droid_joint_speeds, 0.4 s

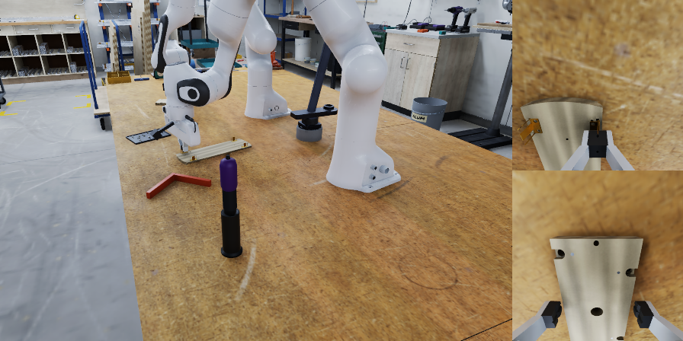R joints -10 30 -28 138 42 20 -48, 390 -691 26, -1 0 -100, 45 89 -1, 80. L joints 35 34 5 122 -7 25 -121, 487 -12 31, 0 0 -100, 23 -97 0, 0. Camera 692 1173 509, -33 -84 -44, -93 37 0

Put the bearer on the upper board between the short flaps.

[-0.05, 0.05, 0.06, -0.03, 0.05, -0.03, -0.04, 0.00, -0.01, 0.01, 0.00, -0.01, 0.00, 0.00, -0.01, 1.00]
